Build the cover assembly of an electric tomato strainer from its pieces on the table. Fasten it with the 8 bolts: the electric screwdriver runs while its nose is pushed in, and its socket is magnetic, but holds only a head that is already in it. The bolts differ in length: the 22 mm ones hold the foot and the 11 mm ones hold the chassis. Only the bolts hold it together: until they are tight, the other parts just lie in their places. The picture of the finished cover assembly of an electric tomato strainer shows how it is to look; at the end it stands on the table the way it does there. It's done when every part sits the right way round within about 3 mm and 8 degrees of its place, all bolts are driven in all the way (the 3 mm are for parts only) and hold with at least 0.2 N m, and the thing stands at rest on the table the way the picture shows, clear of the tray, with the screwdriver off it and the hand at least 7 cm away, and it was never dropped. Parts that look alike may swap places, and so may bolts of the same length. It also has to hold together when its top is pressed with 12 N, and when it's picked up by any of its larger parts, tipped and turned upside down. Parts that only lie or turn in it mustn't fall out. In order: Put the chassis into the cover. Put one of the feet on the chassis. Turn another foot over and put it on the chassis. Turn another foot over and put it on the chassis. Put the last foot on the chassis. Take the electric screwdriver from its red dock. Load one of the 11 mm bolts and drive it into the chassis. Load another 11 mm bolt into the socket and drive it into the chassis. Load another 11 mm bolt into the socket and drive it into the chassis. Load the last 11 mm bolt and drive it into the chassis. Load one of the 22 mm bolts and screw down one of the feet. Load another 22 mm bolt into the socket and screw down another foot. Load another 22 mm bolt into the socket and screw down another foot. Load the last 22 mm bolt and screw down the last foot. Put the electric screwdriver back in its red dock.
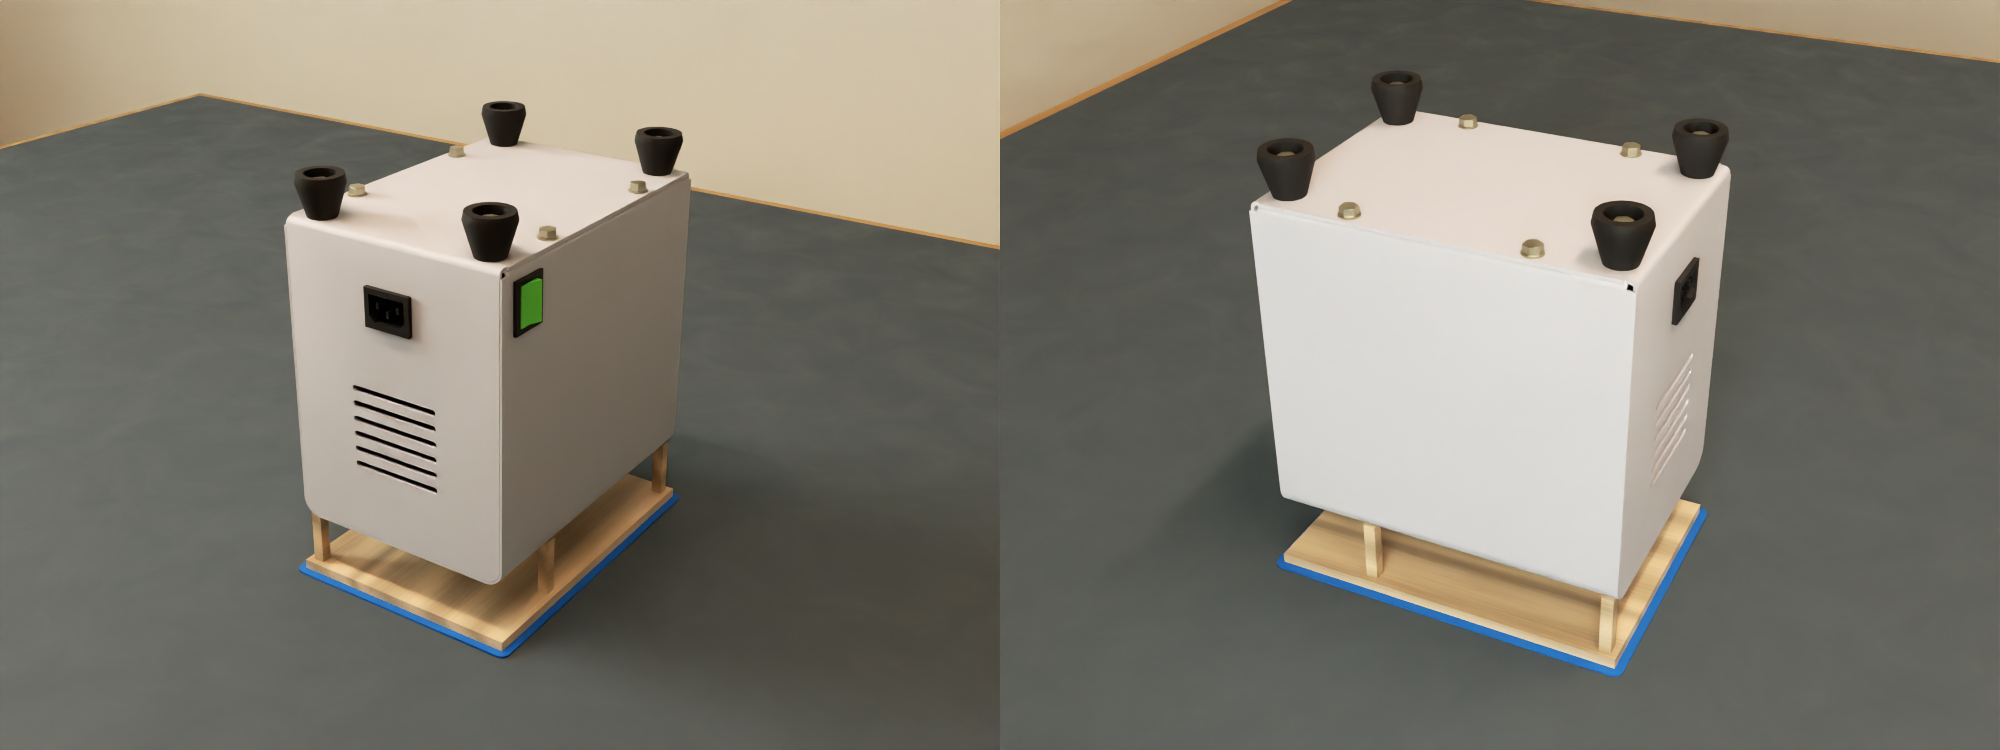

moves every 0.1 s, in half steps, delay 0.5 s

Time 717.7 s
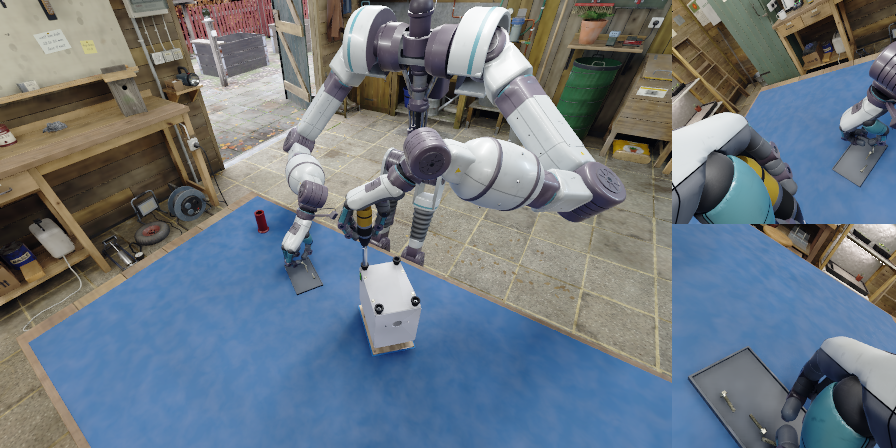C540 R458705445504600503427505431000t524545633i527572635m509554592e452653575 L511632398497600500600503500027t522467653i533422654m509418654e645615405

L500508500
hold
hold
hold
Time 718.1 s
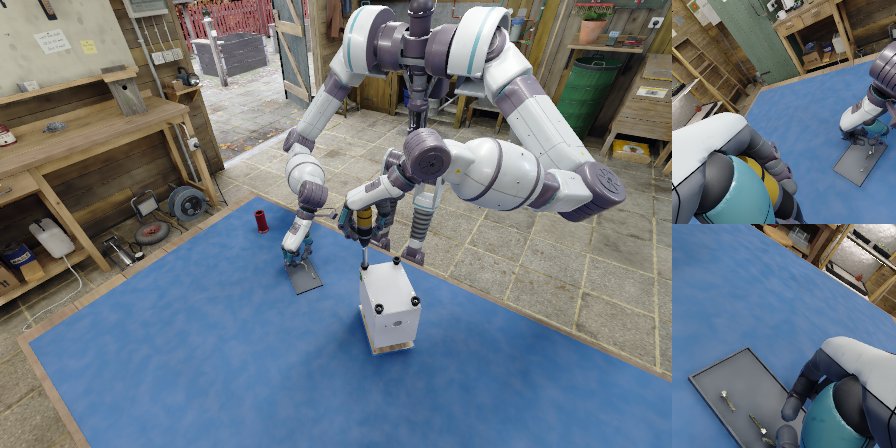C540 R458705445504600503427505431000t524545633i527572635m509554592e452653575 L511632398497600500600503500027t522467653i533422654m509418654e645615405

L500508500
hold
hold
hold
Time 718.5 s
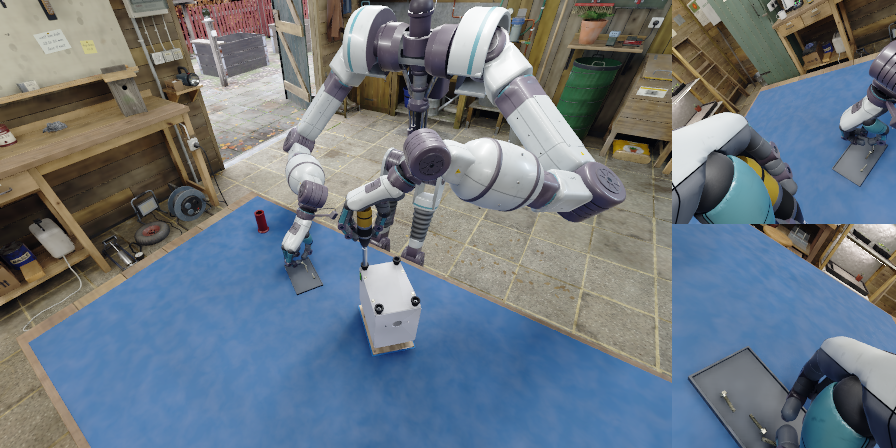C540 R458705445504600503427505431000t524545633i527572635m509554592e452653575 L511632398497600500600503500027t522467653i533422654m509418654e645615405

L500508500
hold
hold
hold
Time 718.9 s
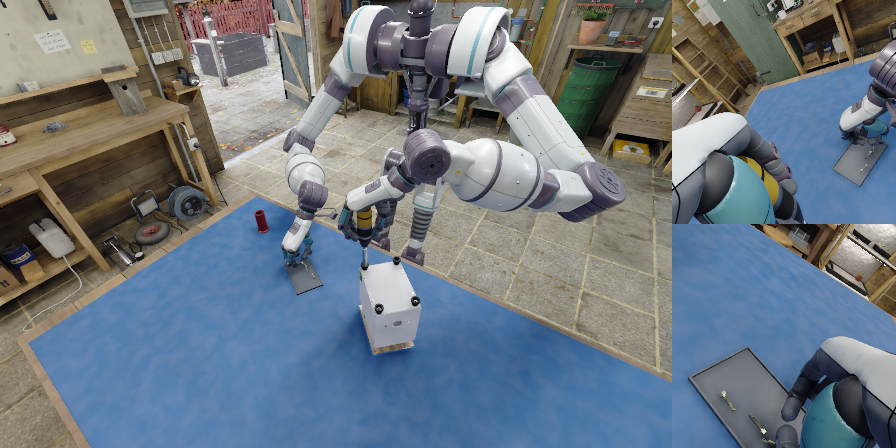C540 R458705445504600503427505431000t524545633i527572635m509554592e452653575 L511632398497600500600503500027t522467653i533422654m509418654e645615405

R504508495500508500500
R512516489500518500500 L500508500
R519520485500524500500
R520518483499524502500 L500508500
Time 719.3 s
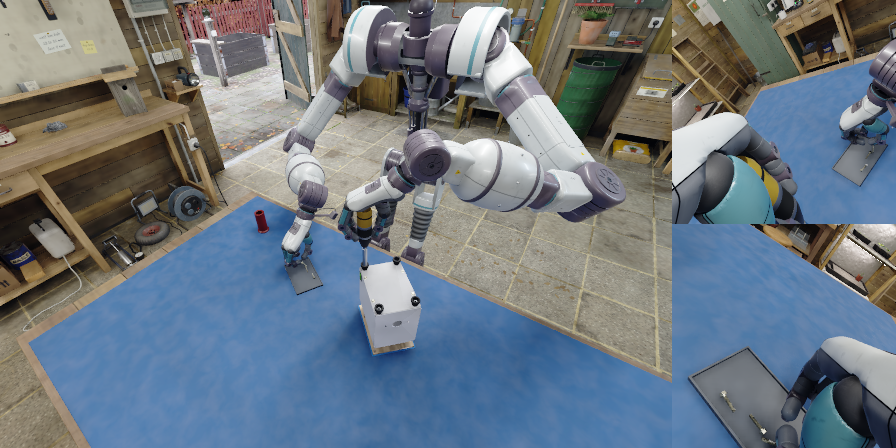C540 R458705445504600503427505431000t524545633i527572635m509554592e452653575 L511633398497600500600503500027t522467653i533422654m509418654e645615405

R514520488501520503500
R509520490502514501500
R504516495500508500500
R500514500
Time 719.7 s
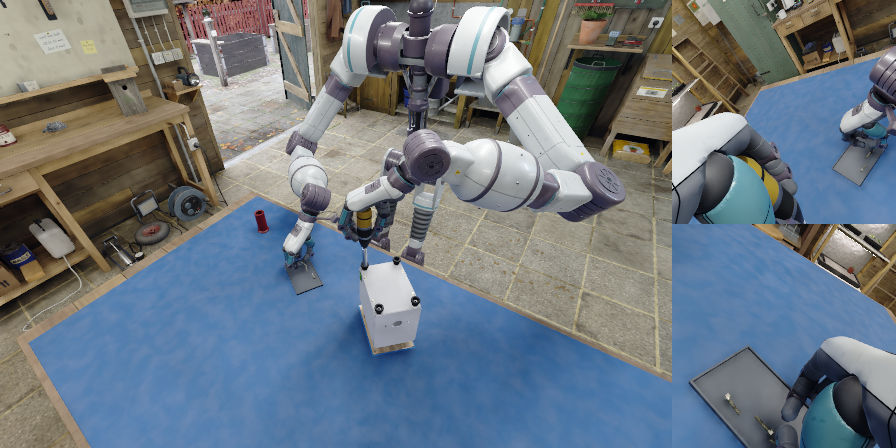C540 R461707443505600502420505440000t524545633i527572635m509554592e457657572 L511633398497600500600503500027t522467653i533422654m509418654e645615405

R500508500 L499508502
hold
Rt500501500i500500501 L500508500
Rt500505500i500496501 Li499512496
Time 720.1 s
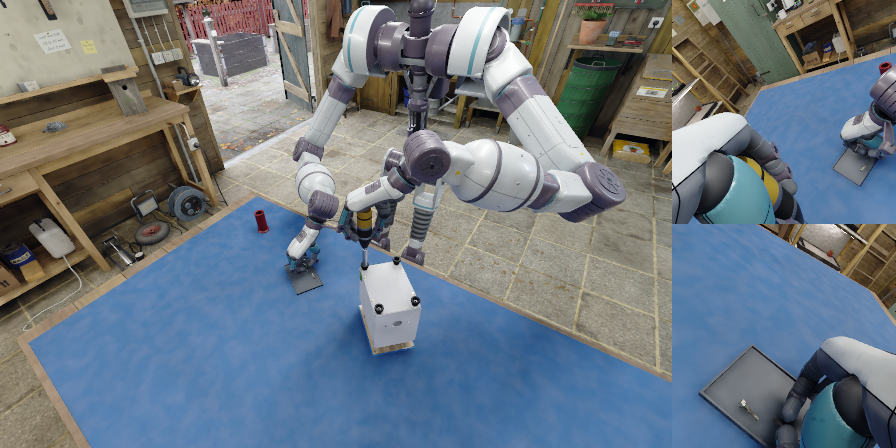C540 R463711441505600502414505449000t524545633i527572635m509554592e463660568 L511633398497600500600503500027t522467653i533422654m509418654e645615405

L500508500
Rt500504500i500496501 Lt495468489m499517493
Rt500501500i500499501 Lt490468489i498513496m499515493
Rt500501499i500499500 L499508502
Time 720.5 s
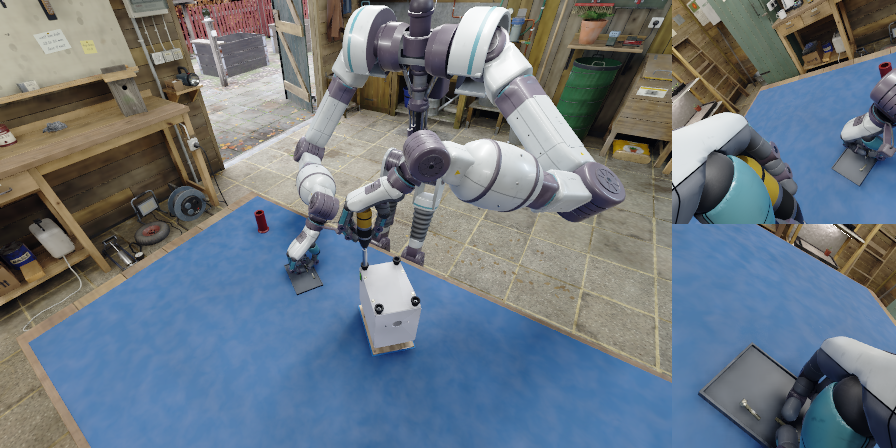C540 R463712441504600502414505449000t524545633i527572635m509554592e463661568 L511633398497600500600503500027t522467653i533422654m509418654e645616405

Rt500502498i500498499m500500497 Lm499518492
Rm500500496 Lt499468489m500520491
Rt500503499i500497499
Rm500500496
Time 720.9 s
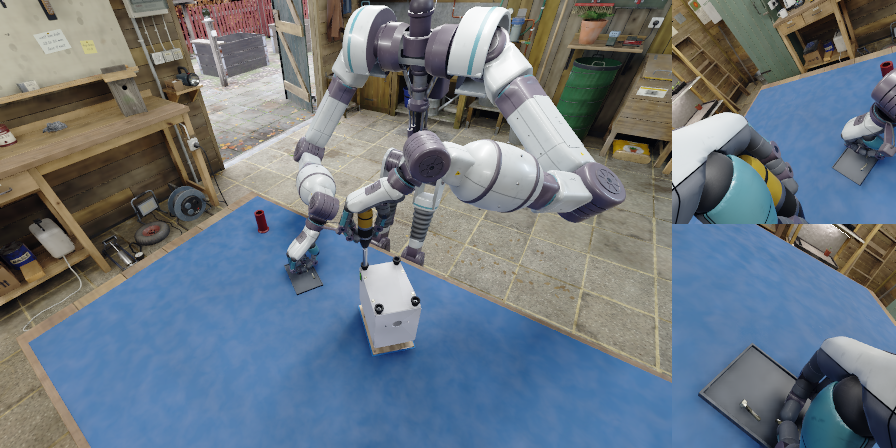C540 R463712441504600502414505449000t524549633i527568635m509554592e463661568 L511633398497600500600503500026t525467653i535422654m509419654e645616405

Rm500500496
R500498500t501504498i501496498m500500496 Lm498521491
R500492500m500500496
R498482499i501495498m500500496 Lt501468489
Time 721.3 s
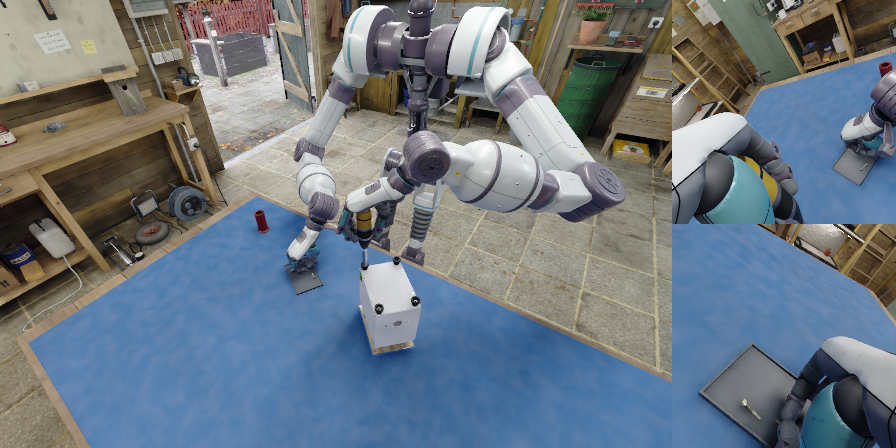C540 R463712441504600502414505449000t524549632i528567634m509554589e463661568 L511633398497600500600503500026t522467653i534423654m509418654e645616405

R498474499m500500496
R499474497m500501497e487492494
R501476498m500501498 Lt501467489
R500484500m500502498
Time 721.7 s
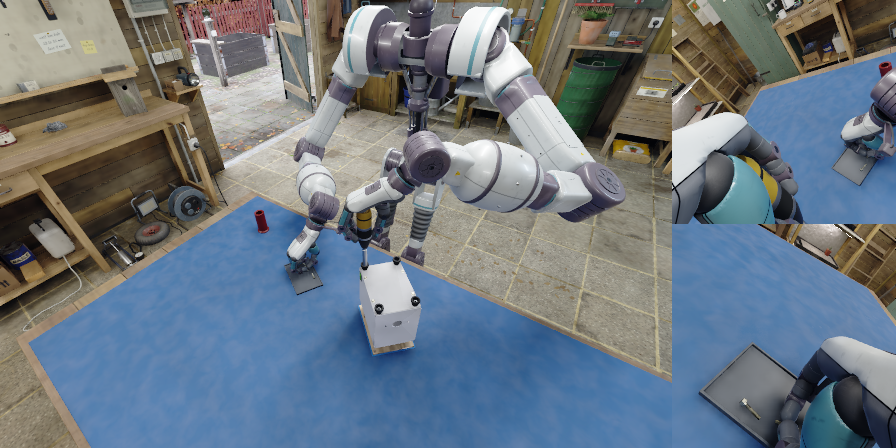C540 R463711441505600502414505449000t524550632i528567635m509554585e463661568 L511634398497600500600503500026t521467653i534423654m509418654e645616405

hold
hold
L500510500t501468489
hold
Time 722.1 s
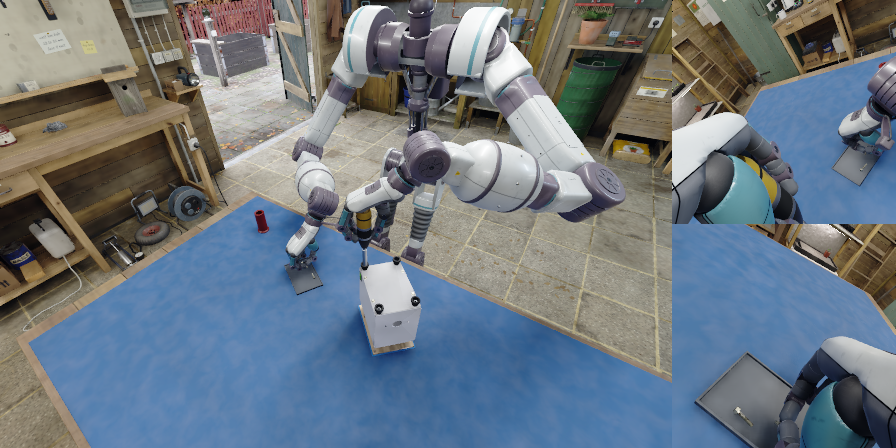C540 R463705441504600502414505449000t524549633i528567635m509555580e461659567 L511633398497600500600503500026t521467653i534423654m508418654e645616405

hold
Lt502468489
hold
hold
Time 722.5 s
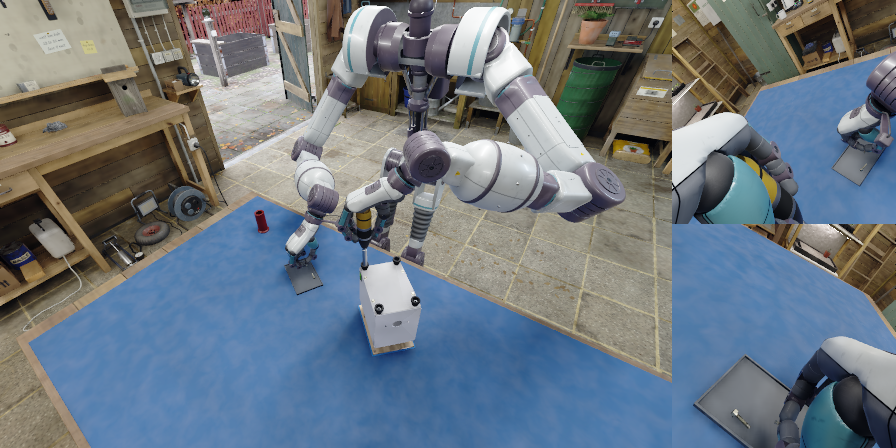C540 R463705441505600502414505449000t524549633i528567635m509556579e461659567 L511633398497600500600503500026t521467653i534423654m508418654e645616405

hold
L500504500
L501496498i497513496
L501484498
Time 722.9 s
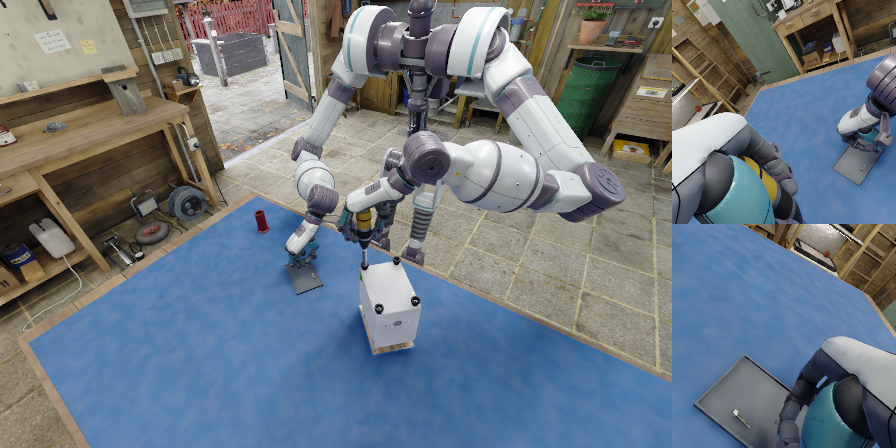C540 R463705441505600502414505449000t524549633i528567635m509556579e461659567 L511634398497600500600503500026t521467653i534423654m508418654e645616405

L499472502
L497456503
L497452501t501469490i498512496m500520492
Ri501496497 L500464500
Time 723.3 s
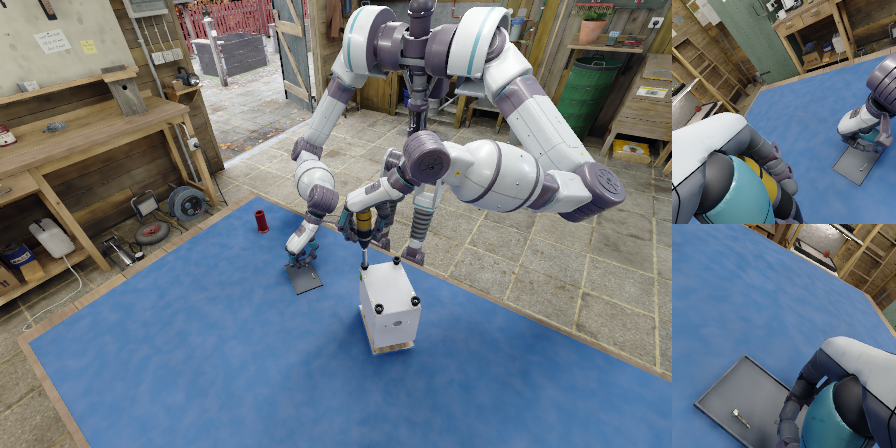C540 R463705441505600502414505449000t524549633i528567635m509556579e461659567 L511633398497600500600503500026t522467653i534423654m508418654e645615405

L500482500t501470490
Li498511496m499519492
R500502500t501504499 Lt501471491
hold
